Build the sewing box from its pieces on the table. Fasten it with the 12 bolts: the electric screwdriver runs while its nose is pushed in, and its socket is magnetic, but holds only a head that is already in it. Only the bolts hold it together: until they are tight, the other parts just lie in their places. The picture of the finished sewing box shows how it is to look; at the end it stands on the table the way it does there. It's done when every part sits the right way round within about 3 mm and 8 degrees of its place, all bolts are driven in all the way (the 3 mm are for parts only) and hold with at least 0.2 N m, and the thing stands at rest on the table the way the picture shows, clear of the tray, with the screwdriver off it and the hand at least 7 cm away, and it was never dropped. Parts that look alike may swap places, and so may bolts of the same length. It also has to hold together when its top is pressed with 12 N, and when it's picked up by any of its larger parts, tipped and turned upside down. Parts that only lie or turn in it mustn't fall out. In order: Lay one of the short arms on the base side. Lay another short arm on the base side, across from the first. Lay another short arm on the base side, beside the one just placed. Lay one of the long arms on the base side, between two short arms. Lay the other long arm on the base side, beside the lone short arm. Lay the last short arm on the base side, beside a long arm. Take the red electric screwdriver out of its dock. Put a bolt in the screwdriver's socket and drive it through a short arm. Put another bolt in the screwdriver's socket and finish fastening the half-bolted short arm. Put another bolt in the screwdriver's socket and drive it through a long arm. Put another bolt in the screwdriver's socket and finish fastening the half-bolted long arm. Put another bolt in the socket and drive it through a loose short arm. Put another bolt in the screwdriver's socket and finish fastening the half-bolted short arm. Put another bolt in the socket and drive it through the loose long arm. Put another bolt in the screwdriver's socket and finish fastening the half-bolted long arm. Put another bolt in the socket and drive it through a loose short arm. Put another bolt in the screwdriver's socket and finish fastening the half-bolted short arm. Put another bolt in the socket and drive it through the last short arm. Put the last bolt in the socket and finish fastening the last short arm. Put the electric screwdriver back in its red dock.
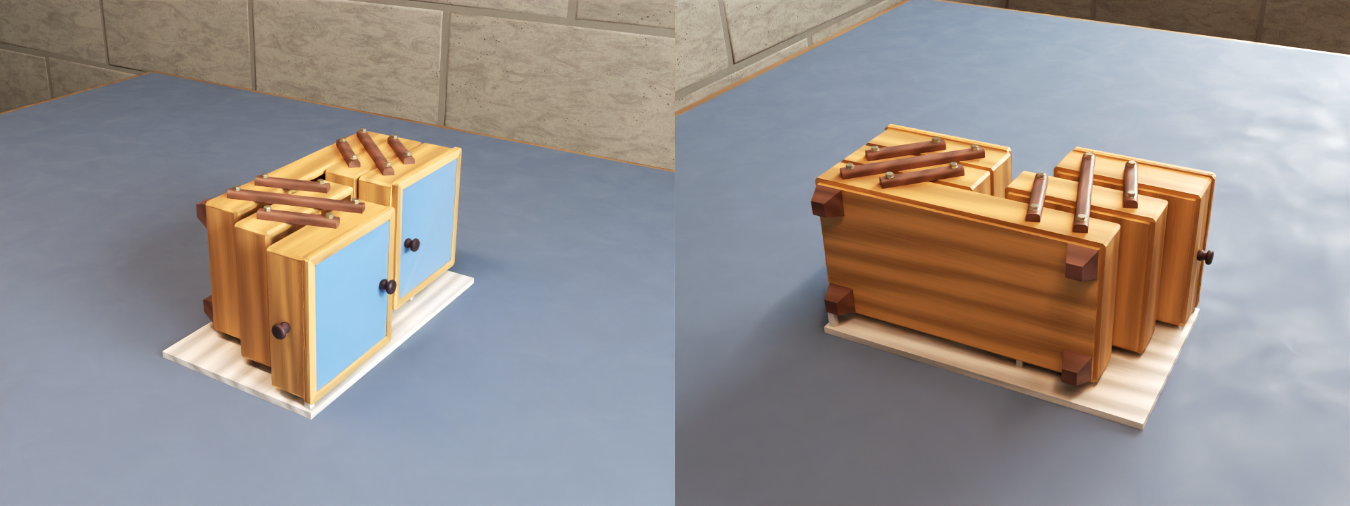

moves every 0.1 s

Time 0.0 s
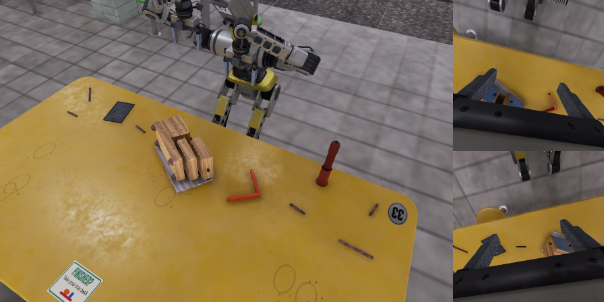C547 R457672569500600500587500451110e416650617 L514684522499600499588500452110e578663520

hold
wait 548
R500498500 L500498500
R500494500e500494500 L500494500e500494500
R500487500e500487500 L500487500e500487500
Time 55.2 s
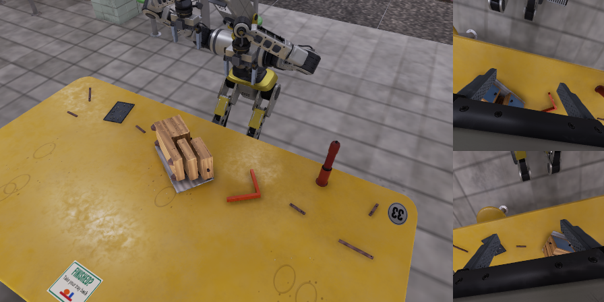C547 R457670569500600500587500451110e416649617 L514682522500600499588500452110e578662520

R500482500e499480500 L500481500e500481500
R500477500e499476500 L500477500e500476500
R500472500e499472500 L500473500e501472500
R500469500e499468500 L500469500e501468499
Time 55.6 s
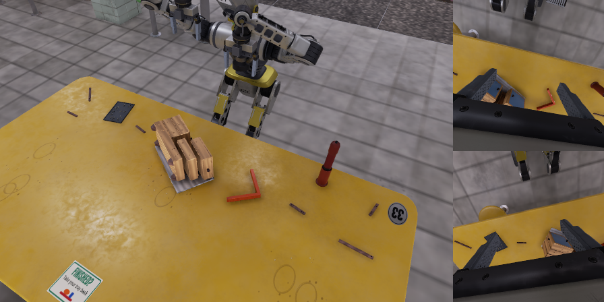C547 R457659569500600500587500451110e416640617 L514672522499600499588500452110e578652520

R500466500e498464500 L500466500e500465498
R500465500e496461499 L500465500e501463497
R500465500e493459498 L500465500e502461495
R500466500e490459496 L500466500e502461492
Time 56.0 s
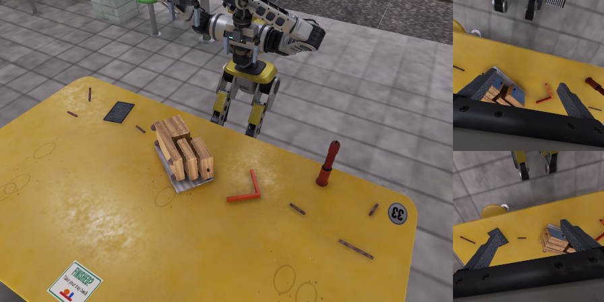C547 R457644569501600499587499451110e419626619 L514657522499600499588500452110e577638523

R500468500e487460493 L500468500e503462490
R500471500e484463491 L500472500e503465487
R500475500e482466489 L500476500e503469485
R500480500e481471489 L500481500e503474484
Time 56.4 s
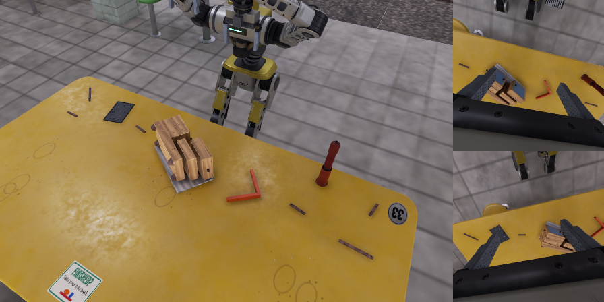C547 R458632569501600499587499451110e420614620 L514645522499600499588500452110e577626524

R500487500e481478489 L500487500e503480484
R500494500e483485490 Le503487486
R500498500e486490493 Le503493489
hold
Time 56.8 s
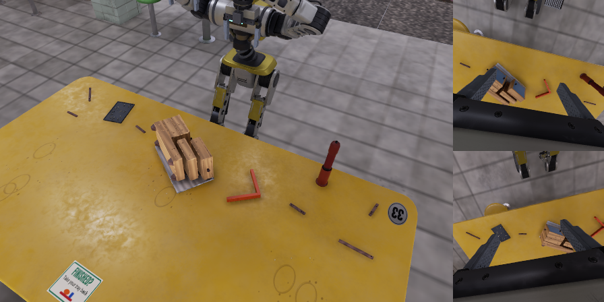C547 R457630569500600500587500451110e417609617 L514643522500600499588500452110e578621521

hold
hold
L500498500
hold
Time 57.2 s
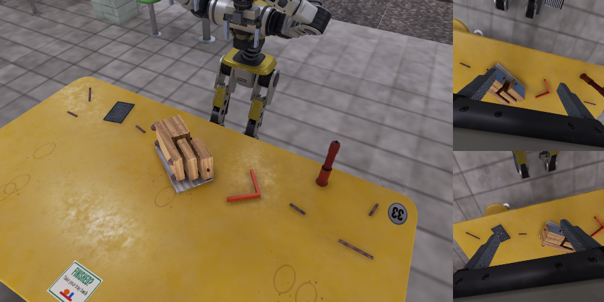C547 R457630569500600500587500451110e416609617 L514643522499600499588500452110e578621520

hold
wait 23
L499500500
L498501498499501501500
L495501496498502503500
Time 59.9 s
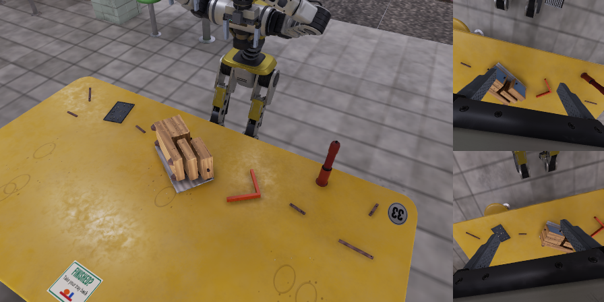C547 R457630569500600500587500451110e416609617 L513643522498600498587501451110e578621520

L493501494497503505500
L490502491495504507500e505500501
L487502488494506509500
L484500486492508510500e507502501
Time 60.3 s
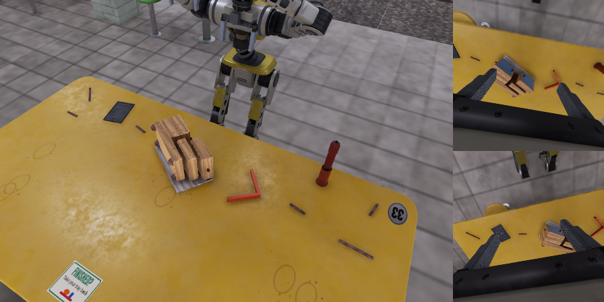C547 R458630569500600500587500451110e416609617 L508644517487599492583506444110e579622520

L482499483490509512500
L480497480487510513500e508503500
L479495478485512514500
L478491476482514514500e510503501
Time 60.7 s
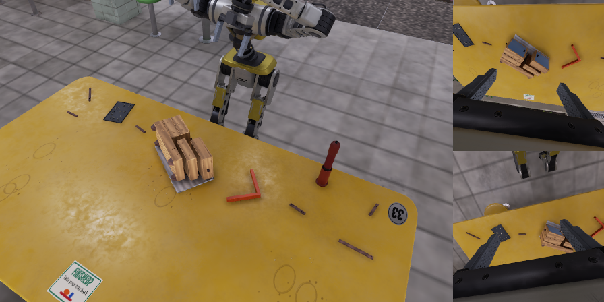C547 R458630569500600500587500451110e416609617 L500642509466591476571508430110e582623520

L477487475479515514500
L477482474476517514500e511504501
L477478475472518513500
R500500500 L478472477468519512500e512506501
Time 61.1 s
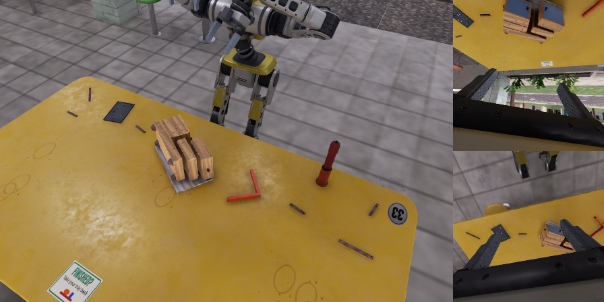C547 R458630569500600500587500451110e416609617 L490633498442569458550490414110e587625520

L480467480465520511500
L483462485461520510500e515507502
L485459492457520509500
L487456500454520508500e515507503
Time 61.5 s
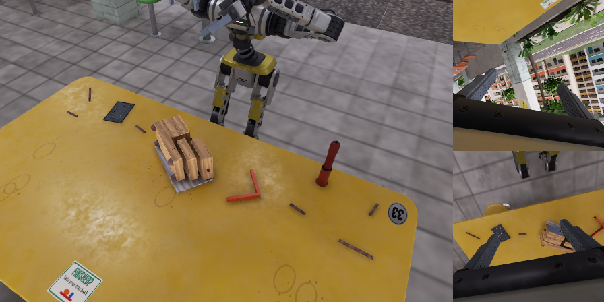C547 R458630569500600500587500451110e416609617 L482617493420531448529444422110e592628521

L490456508451519506500
L492457517447518504500
L494461526444517503500e511507502
L496466535441516503500
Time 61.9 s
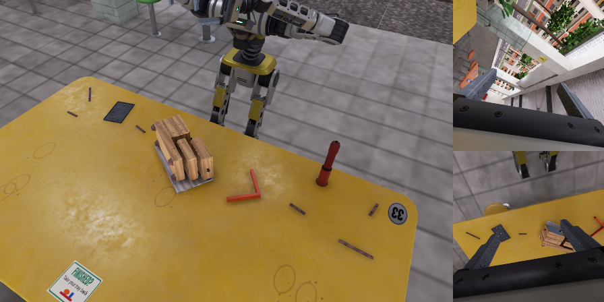C547 R457630569500600500587500451110e416609617 L479599502407489464519404480110e597632522

L497473543438514503500
L497484548436513502500
L497496553435513502500
L498509554434513502500
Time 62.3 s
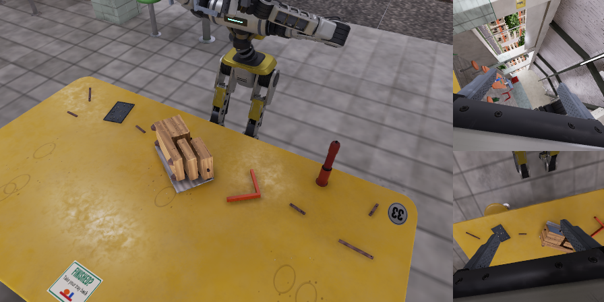C547 R457630569500600500587500451110e416609617 L478595523405471505526427563110e599634522

L499523552435513502500
L500536547437513501500
L502548540439514501500
L504557533441516501500
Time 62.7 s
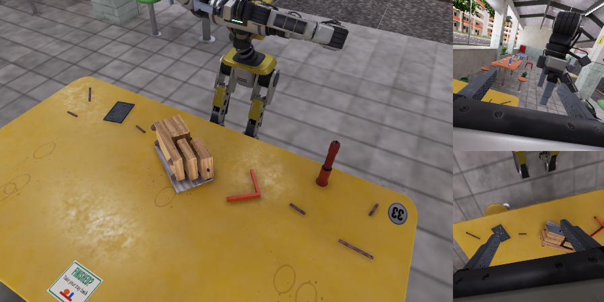C547 R457630569500600500587500451110e416609617 L479612542410492543543505590110e598637520

L508563524443518499500
L511567514446519498500
L515568505449520497500
L519568496452521495500
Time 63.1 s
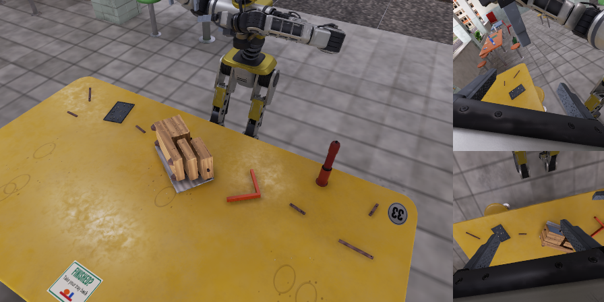C547 R457630569500600500587500451110e416609617 L484641547426536557564561546110e595639518

L522566488455522493500
L524561482459522492500
L526555476463521490500e495504497
L527549472467520489500
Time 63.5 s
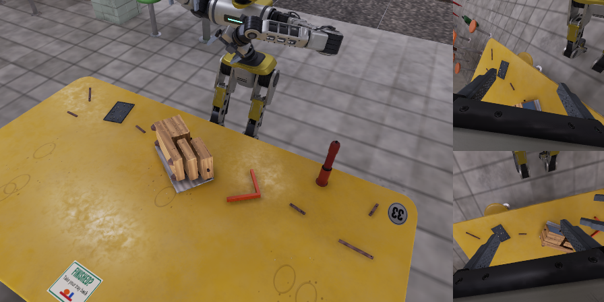C547 R457630569500600500587500451110e416609617 L495666538449574544577562485110e593640517

L528542470470520488500
L528535470474519487500e495504497
L527528470477517487500
L525523471480515487500
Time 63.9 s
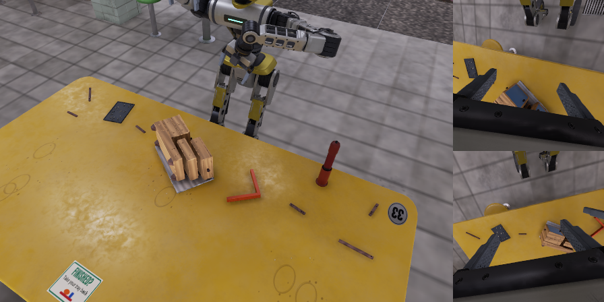C547 R457630569500600500587500451110e416609617 L507680525474594523576534445110e592642516

L523518473483513488500e496503498
L521513476486511489500
L519509480488509490500
L515506483490508491500e497502499
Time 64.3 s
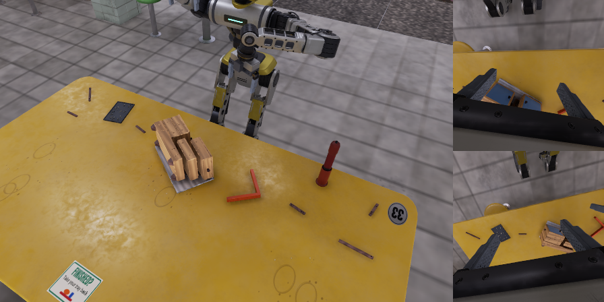C547 R457630569500600500587500451110e416609617 L515685515492600506570510429110e591642516

L512505487493506492500
L509503490495504494500
L506501493496503496500
L503501497
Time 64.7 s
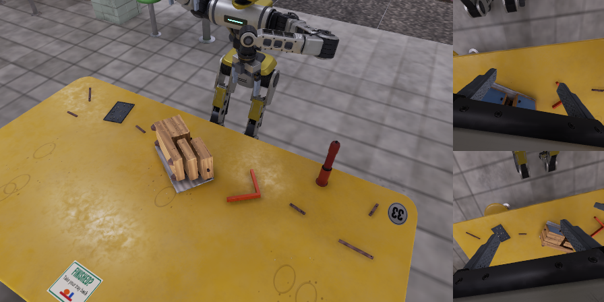C547 R457630569500600500587500451110e416609617 L519686511500600499565499424110e590643516

hold
hold
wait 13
B500500502
R501500498500499500500 L503500500500499500500 B500500510
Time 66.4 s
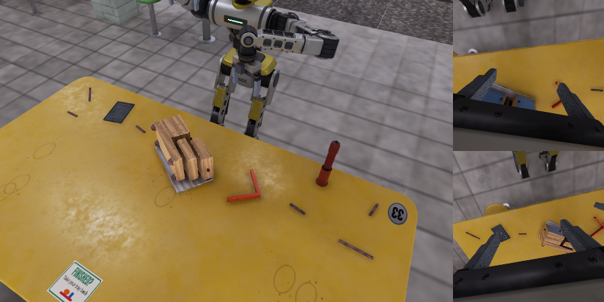C547 R458630569500600500588500452110e416609617 L519686511500600499566499425110e590643516

R504500495500498500500 L509500500500498500500 B500500521
R508500491500496500500 L515500499500496500500 B500500532
R510500490500495500500 L518500500500495500500 B500500542
R510500490500496500500 L518500501500496500500 B500500551
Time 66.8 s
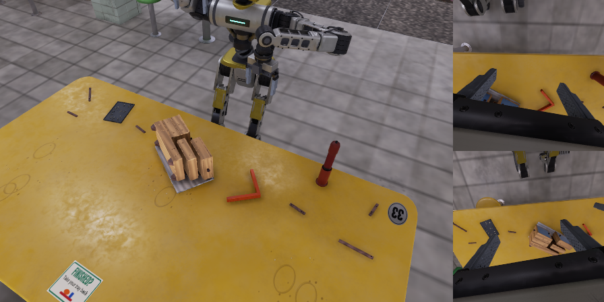C547 R467630559500600500594500466110e419609605 L537686512500600499577499436110e604644524

R510500492500496500500e508495493 L518500502500496500500 B500500559
R510500493500496500500 L516500503500496500500 B500500566
R509500494500496500500 L514500503500496500500 B500500572
R508500495500497500500 L512500504500497500500 B500500577
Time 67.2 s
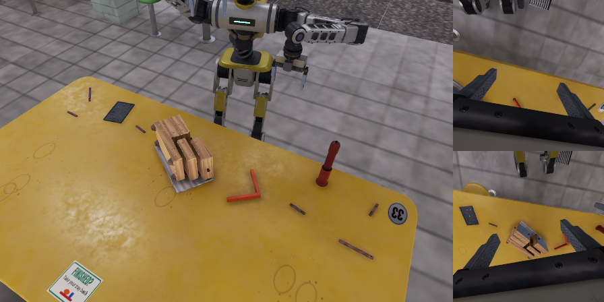C547 R485630546500600500600500492110e429607582 L566686519501600499591499458110e627645546

R507500496500498500500 L509499504500497500500 B500500579
R506500498500498500500 L506499503 B500500580
L504500502 B500500580
B500500578
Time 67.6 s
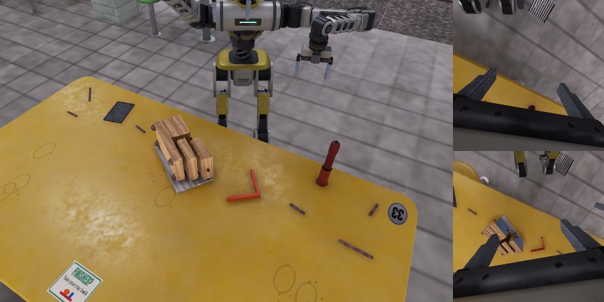C547 R507630539500600501598500518110e443607560 L591686533501600499599499483110e644646575

R499500500 L499500500 B500500575
R497500501499501500500 L496500497 B500500570
R494500501499502500500 L494500495501502500500 B500500563
R492500500500503500500 L493500493500503500500 B500500555
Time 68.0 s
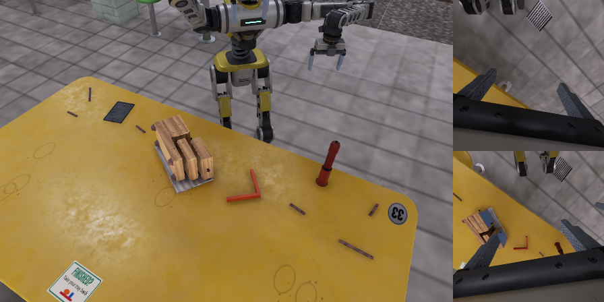C547 R522630537500600500594500535110e457607545 L607686547501600500600499502110e651645600

R490500500500503500500 L491500491500503500500 B500500547
R489500500500503500500 L490500489500503500500 B500500538
R487500500500504500500 L489500488500504500500 B500500527
R486500500500505500500 L488500487500505500500 B500500516
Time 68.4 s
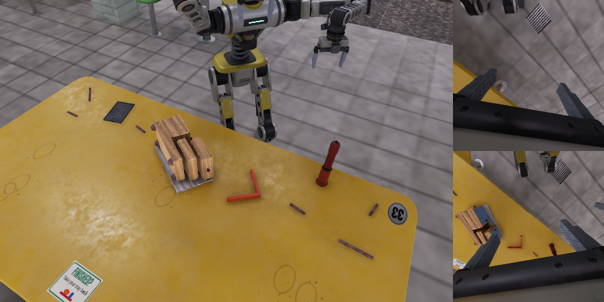C547 R526630537500600500592500540110e463608537 L610686551501600500600499506110e651645609

R485500500500505500500 L488500486500505500500 B502500506
R486500500501504500500 L488500487500504500500 B509500500
R490500499501503500500 L491500489500503500500 B521500499
R495501498500502500500 L496501492500502500500 B534500500
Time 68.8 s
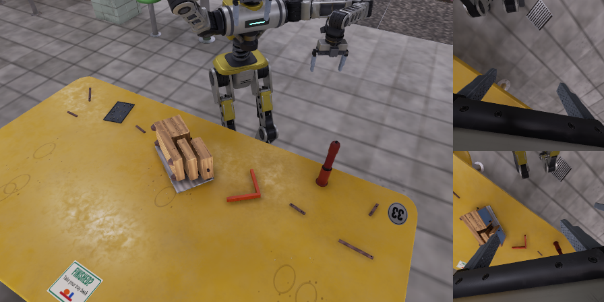C547 R523630533500600500594500535110e460609534 L607686541501600499600499501110e650644600

B546500501
R501500498 B555500501
B561500501
B564500501
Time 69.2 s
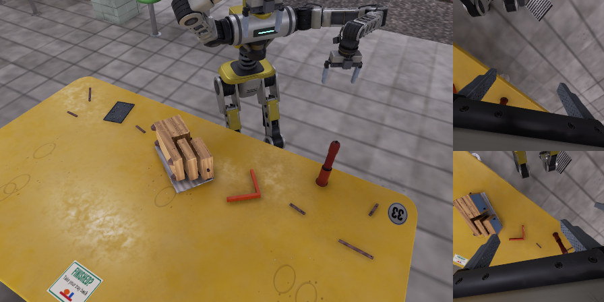C547 R532630509500600500594500535110e467609513 L616686518501600499600499501110e658644579

L500500500 B563500501
B559500501
B553500501
B544500501
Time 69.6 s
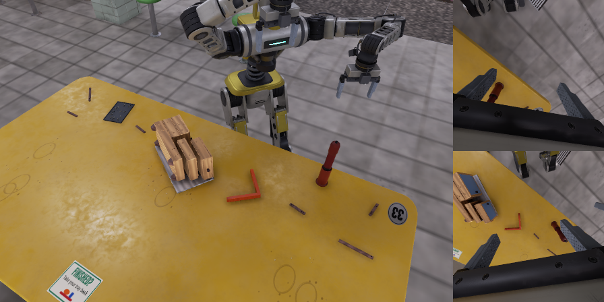C547 R541630486500600500594500535110e476609488 L625686495501600500600499502110e667644555

B533500500
R499500502 L499499501 B521500500
B508500499
R498499502500501500500 L498499500500501500500 B502500494
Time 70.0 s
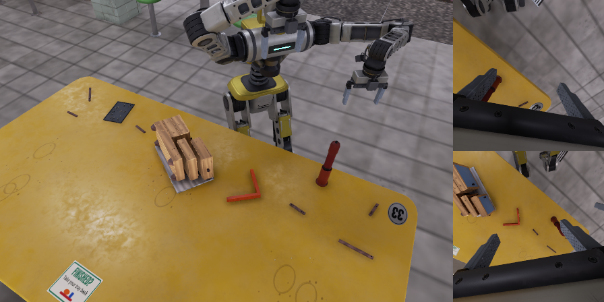C547 R543630479500600500594500535110e480609479 L627686488501600500600500501110e670644545

R495499502500502500500e494498504 L495500497500502500500 B502500484
R490500500500503500500 L491501491500503500500 B505500472
R487501499500504500500 L488501487500504500500 B508500461
R485500501500505500500e486500506 L486499487500505500500 B511500452
